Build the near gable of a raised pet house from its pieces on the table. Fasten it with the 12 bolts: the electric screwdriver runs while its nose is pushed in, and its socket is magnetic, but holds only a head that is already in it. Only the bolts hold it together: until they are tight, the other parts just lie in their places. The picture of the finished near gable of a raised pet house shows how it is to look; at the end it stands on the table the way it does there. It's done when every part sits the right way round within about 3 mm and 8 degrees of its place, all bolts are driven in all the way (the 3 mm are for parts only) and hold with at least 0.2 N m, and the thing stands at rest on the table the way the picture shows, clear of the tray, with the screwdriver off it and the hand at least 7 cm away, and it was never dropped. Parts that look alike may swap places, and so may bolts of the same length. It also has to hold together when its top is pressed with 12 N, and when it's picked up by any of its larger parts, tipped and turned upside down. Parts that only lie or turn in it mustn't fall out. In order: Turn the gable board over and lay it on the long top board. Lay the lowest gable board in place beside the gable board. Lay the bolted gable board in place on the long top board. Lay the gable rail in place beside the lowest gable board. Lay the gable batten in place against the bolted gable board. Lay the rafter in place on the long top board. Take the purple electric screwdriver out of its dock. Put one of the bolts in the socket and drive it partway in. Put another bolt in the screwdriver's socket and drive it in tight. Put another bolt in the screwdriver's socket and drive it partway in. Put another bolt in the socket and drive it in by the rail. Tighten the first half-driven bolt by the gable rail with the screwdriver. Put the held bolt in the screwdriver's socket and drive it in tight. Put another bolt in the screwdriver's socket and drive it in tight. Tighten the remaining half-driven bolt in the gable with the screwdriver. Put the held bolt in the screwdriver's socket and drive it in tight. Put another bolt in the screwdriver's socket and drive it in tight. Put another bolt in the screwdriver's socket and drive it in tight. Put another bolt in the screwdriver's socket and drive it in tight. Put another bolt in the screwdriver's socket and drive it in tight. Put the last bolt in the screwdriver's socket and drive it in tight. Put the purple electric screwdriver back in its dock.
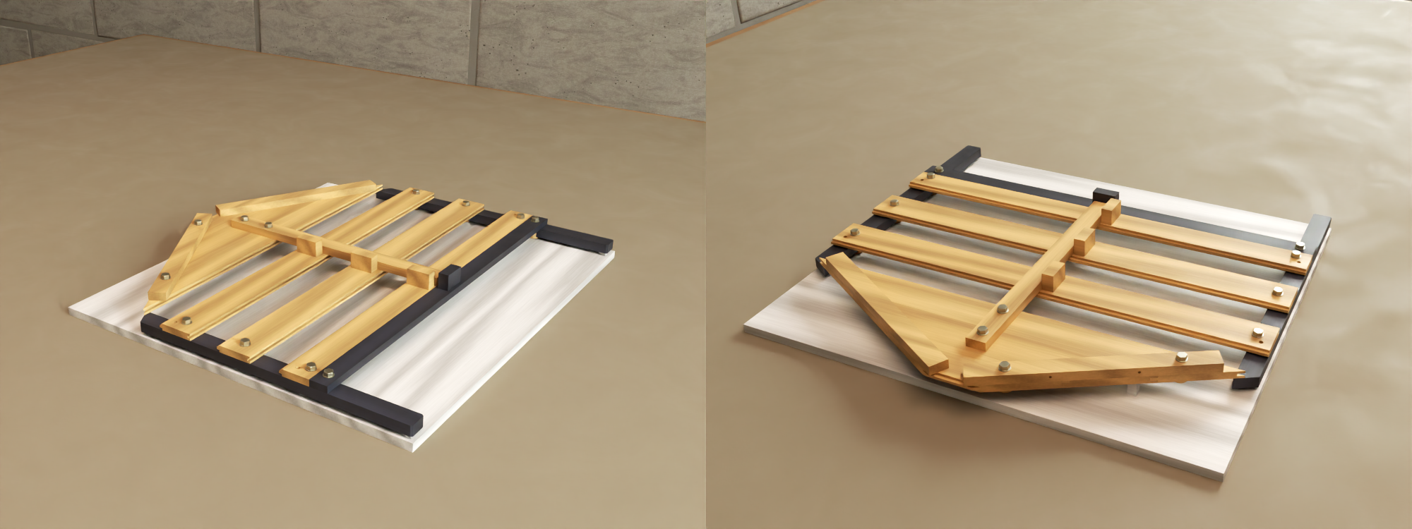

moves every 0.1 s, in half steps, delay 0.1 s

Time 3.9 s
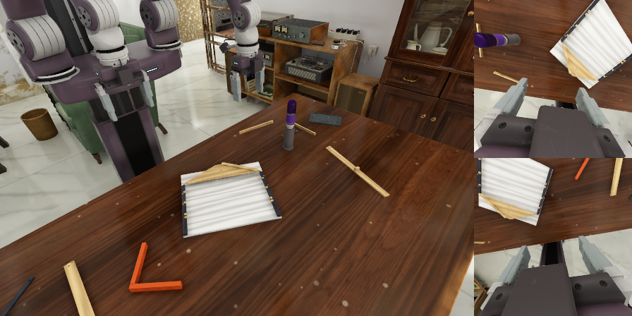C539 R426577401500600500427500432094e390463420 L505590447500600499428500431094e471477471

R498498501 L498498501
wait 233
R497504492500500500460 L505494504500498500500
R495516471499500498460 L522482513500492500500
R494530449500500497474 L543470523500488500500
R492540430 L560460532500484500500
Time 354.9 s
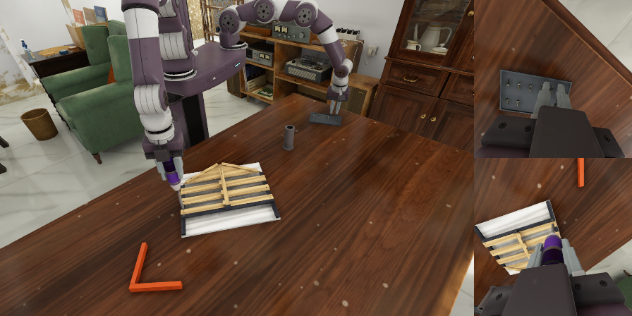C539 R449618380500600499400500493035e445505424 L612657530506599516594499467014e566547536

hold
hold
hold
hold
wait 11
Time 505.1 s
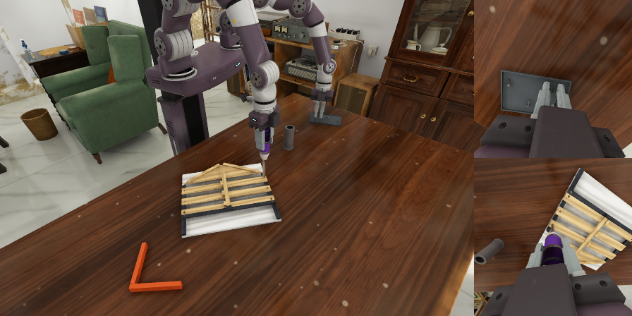C539 R516621417502600499435501424035e485506443 L590657520494598483406501535014e560540540

hold
hold
R498498501
hold
R498498501
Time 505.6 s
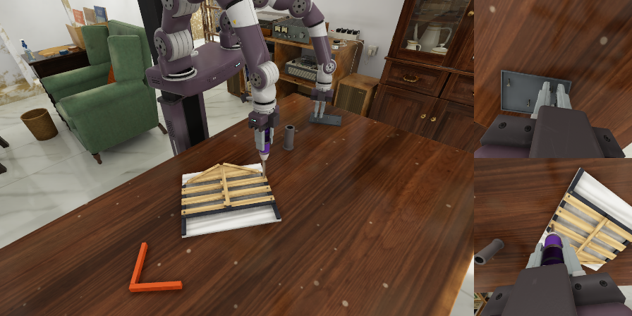C539 R516622417502600499435501424035e486506443 L590657520494598483406501535014e560540540

R498498501
hold
R498498501
R497500502
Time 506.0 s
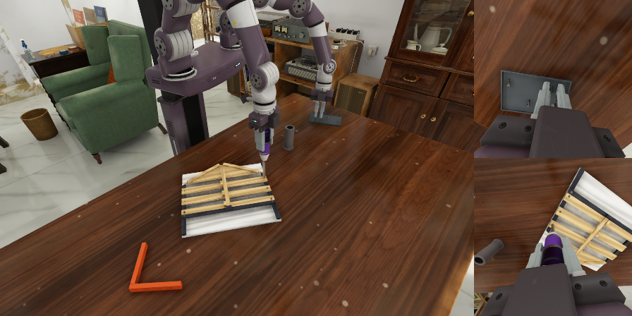C539 R517622417502600499435501424035e486506443 L590657520495598483406501535014e560540540

R497502502
R498496501
hold
hold
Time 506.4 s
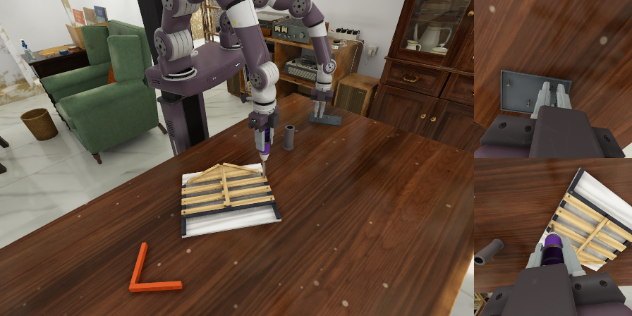C539 R517622417502600499435501424035e486506443 L590657520494598483406501535014e560540540

hold
hold
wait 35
R497498502 L497506500497500500496
R498502504 L496520498490500503500
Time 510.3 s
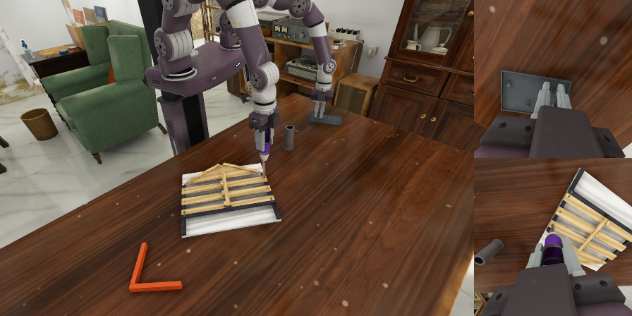C539 R517622417502600499435501424035e486506443 L590657520495598483406501535013e560540540

R498504504 L496528498488498504500
R500508503 L497522500
R498508501 L498512501
L499504498500500500500
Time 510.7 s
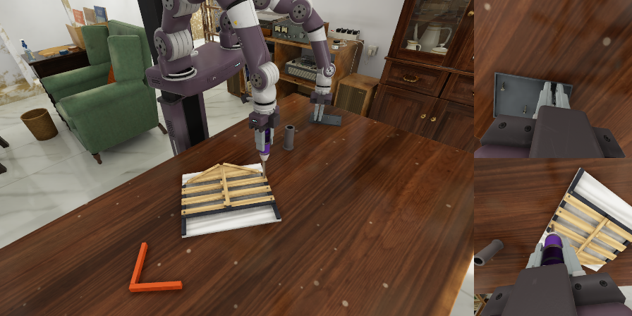C539 R517622417501600499435500424035e486507443 L590662519493597478406501534010e561545542

R497504500
hold
L498498501
hold
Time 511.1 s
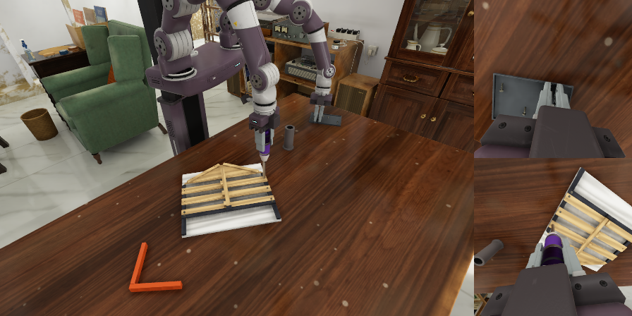C539 R517622417502600499435500424035e486507443 L590662519492597478406501534010e561546541

L498498501500500500497
R497504502
R498504504
hold
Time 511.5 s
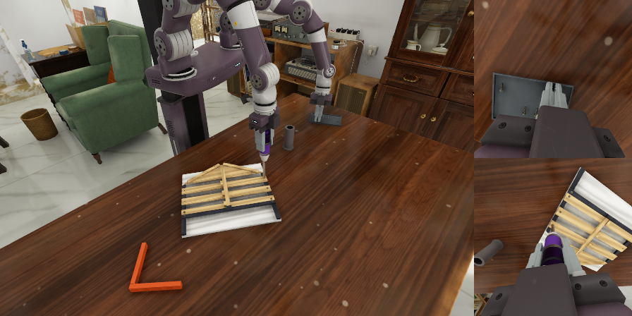C539 R517622417502600499435500424035e486507443 L590662519492597478406500534005e561546542

R497504502
hold
R494504502 L498498501502500499500
L500498503503500498500
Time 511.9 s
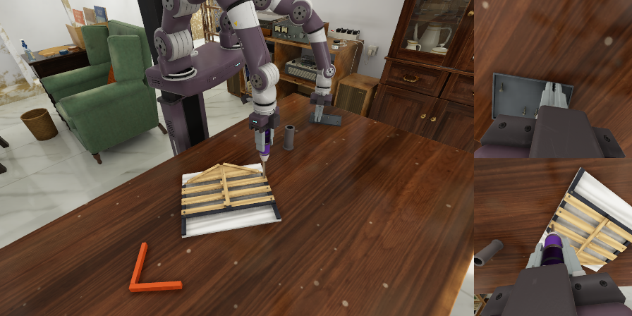C539 R517623417502600499435500424035e486507443 L590662519492597478406500534005e561546541

R496504501 L501500504506500498500
R497504500 L500500507506500498500
L500498507506500498500
R498504501 L500498507506500498500
